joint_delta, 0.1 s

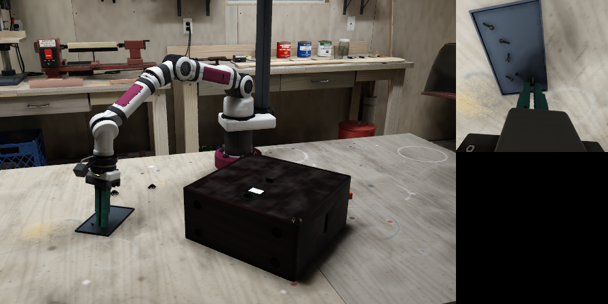R joints 54 66 54 -13 58 152, 354 -466 28, 13 -12 -99, 67 74 0, 6. Camera 1333 -389 553, -91 24 -34, 26 97 0

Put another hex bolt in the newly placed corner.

R497467519493517481494
